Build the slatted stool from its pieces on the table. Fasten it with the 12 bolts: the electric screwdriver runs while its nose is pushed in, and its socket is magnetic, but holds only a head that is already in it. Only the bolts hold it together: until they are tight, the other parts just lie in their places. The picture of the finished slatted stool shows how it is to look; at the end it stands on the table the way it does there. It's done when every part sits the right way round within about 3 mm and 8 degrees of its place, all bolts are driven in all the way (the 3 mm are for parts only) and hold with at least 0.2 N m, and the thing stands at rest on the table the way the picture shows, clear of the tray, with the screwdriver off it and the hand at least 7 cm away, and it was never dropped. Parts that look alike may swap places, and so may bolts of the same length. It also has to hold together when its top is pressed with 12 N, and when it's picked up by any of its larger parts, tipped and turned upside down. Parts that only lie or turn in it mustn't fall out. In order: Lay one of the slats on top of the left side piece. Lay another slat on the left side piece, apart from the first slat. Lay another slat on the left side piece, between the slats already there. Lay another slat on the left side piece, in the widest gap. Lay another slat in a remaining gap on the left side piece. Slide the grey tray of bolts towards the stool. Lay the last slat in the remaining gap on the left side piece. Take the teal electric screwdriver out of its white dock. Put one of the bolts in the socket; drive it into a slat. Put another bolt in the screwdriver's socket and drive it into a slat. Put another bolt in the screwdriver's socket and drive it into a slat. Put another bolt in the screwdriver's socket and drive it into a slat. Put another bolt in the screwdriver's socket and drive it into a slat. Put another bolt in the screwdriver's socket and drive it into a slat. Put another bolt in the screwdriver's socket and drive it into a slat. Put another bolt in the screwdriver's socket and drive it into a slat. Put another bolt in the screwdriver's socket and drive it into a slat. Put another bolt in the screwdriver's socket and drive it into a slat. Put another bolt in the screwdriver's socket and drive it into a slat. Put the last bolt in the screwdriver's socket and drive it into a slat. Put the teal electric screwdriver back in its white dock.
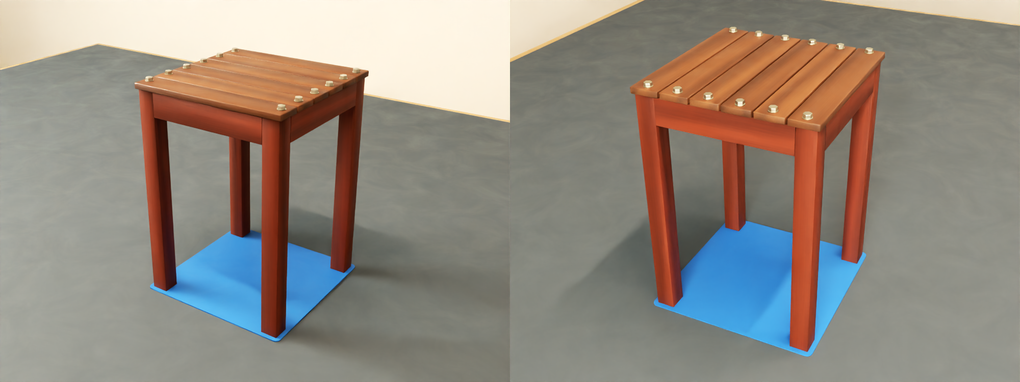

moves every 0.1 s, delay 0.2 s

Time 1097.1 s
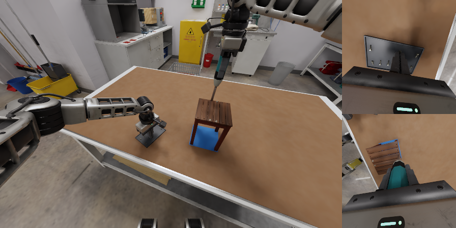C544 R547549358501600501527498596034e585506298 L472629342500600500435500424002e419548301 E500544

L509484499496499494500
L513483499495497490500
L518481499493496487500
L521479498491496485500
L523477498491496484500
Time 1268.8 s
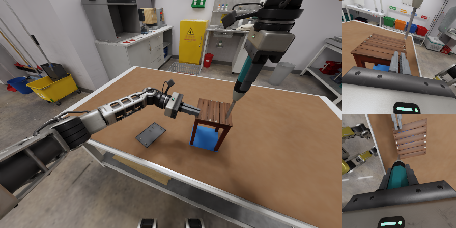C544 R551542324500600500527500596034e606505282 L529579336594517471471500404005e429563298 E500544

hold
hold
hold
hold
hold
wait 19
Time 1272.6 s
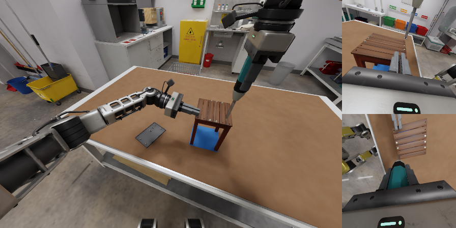C544 R551542324500600500527500596034e606505282 L529579336594517471471500404005e429563298 E500544

R499500500 L495497501
R498502500 L492497502
R498503500 L490496503
R498504500 L487496505501500501500
R499504500 L485498506502501503500
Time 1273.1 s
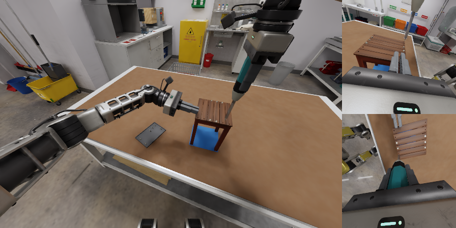C544 R550543324500600500527500596034e606506282 L526576337594518471471500404005e427562298 E500544

R499503500 L483504506503502506500
L482511507505503510500
R500500500 L480517509507503513500
R500501500 L479522510508504515500
L479523510508504516500
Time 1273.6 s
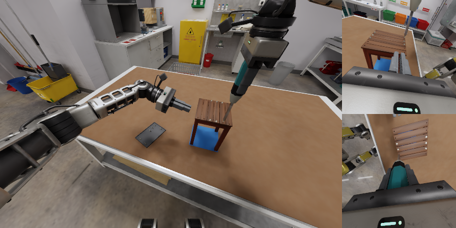C544 R550544324500600500527500596034e606506282 L517579340590530470468502405005e424557300 E500544

L480522511509505517500
L479522511509505517500
L479522511509504517500
L478522511509504517500
L477521512510505517500
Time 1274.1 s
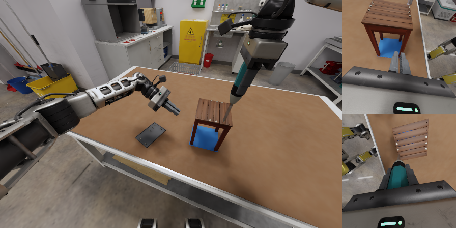C544 R550545324500600500527500596034e606507282 L506591346574560470459506409005e426549303 E500544

L477522512509505517500
L477522512509504517500
L477522512509504517500
L477521512509504517500
L477520512509504517500
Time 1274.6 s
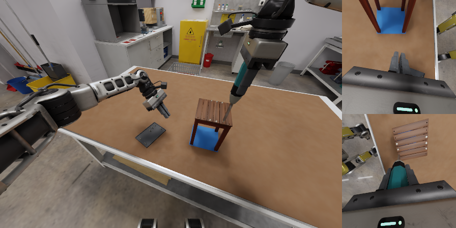C544 R550545324500600500527500596034e606507282 L493604353547586478448506415005e429545305 E500544

L477520513510505517500
L477520512509505517500
L478520512509504516500
L480519512508504515500
L482519510507503513500
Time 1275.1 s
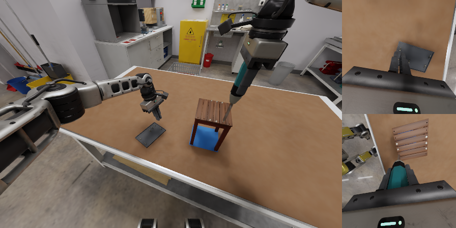C544 R550545324500600500527500596034e606507282 L480615360517598491440503420005e433543306 E500544

L486518507506502510500
L490516505504502507500
L495513502
L499511500
L500509500
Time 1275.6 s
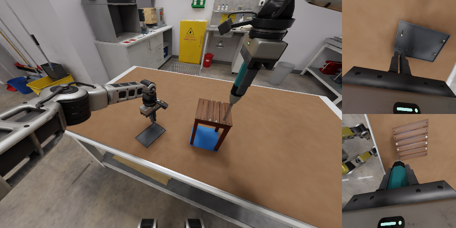C544 R550545324500600500527500596034e606507282 L474623363500600499436500423005e437546306 E500544

L500507500
hold
hold
hold
hold
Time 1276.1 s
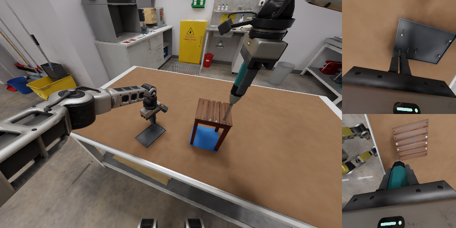C544 R550545324500600500527500596034e606507282 L474627363500600499436500423005e439547305 E500544

hold
hold
hold
hold
hold
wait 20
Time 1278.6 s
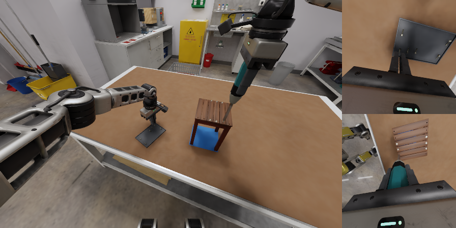C544 R550545324500600500527500596034e606507282 L474627363500600499436500423005e439547305 E500544

hold
hold
hold
hold
hold
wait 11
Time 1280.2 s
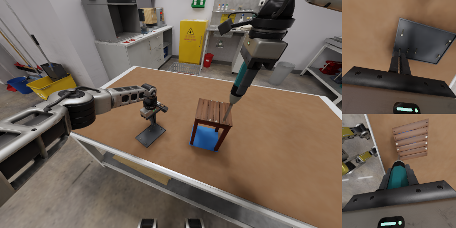C544 R550545324500600500527500596034e606507282 L474627363500600499436500423005e439547305 E500544

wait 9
R499499500
R499500499
R499501499501500499500
R500501499
hold
hold
hold
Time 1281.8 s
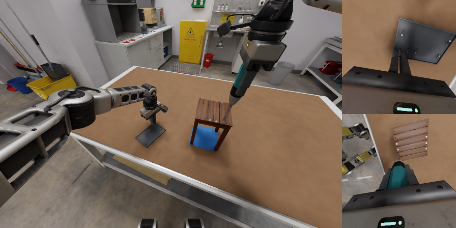C544 R549546324501600501527499596034e606507282 L474627363500600499436500423005e439547305 E500544

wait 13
R500499500
R500501500e500505502
R500503500
hold
R500500500
hold
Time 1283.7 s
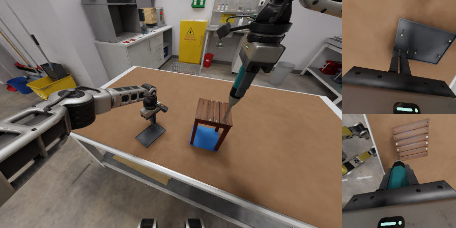C544 R550547324501600501527499596034e606508283 L474627363500600499436500423005e438547305 E500544

hold
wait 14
R500502500
R500506500e501508502
R500508500
hold
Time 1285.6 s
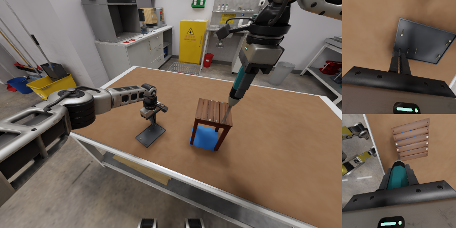C544 R550548324501600501527499596034e607510283 L474627363500600499436500423005e438547305 E500544

hold
hold
hold
hold
hold
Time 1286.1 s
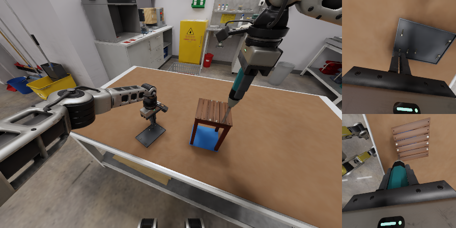C544 R550548324501600501527499596034e607510284 L474627363500600500436500423005e438547306 E500544

hold
hold
hold
hold
hold
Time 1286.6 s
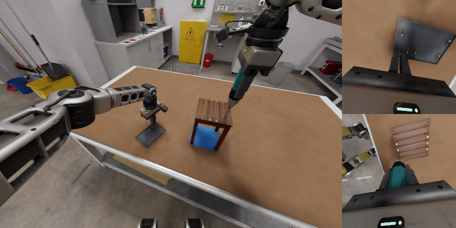C544 R550548324501600501527499596034e607510284 L474627363500600499436500423005e438547306 E500544

hold
hold
hold
hold
hold
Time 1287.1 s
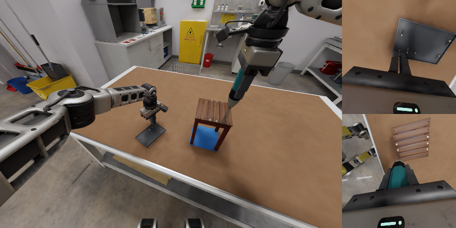C544 R550548324501600501527499596034e607510284 L474627363500600499436500423005e438547306 E500544

hold
hold
hold
hold
hold
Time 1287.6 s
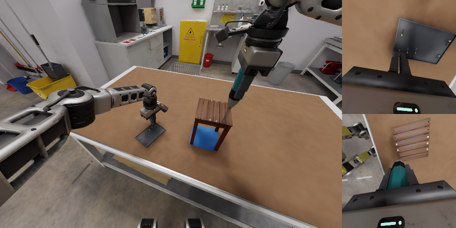C544 R550548324501600501527499596034e607510284 L474627363500600499436500423005e438547306 E500544

hold
hold
hold
hold
hold
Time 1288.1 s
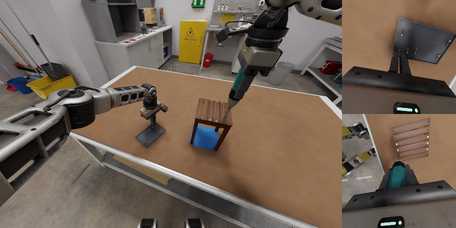C544 R550548324501600501527499596034e607510284 L474627363500600499436500423005e438547306 E500544

hold
hold
hold
hold
hold
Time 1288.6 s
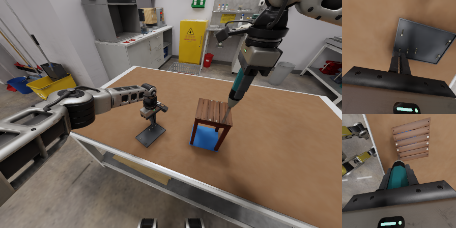C544 R550548324501600501527499596034e607510284 L474627363500600499436500423005e438547306 E500544

hold
hold
hold
hold
hold
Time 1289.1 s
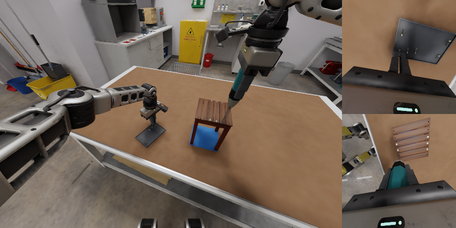C544 R550548324501600501527499596034e607510284 L474627363500600499436500423005e438547306 E500544

hold
hold
hold
hold
hold
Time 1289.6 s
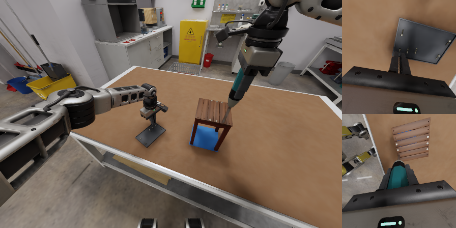C544 R550548324501600501527499596034e607510284 L474627363500600499436500423005e438547306 E500544

hold
hold
hold
hold
hold
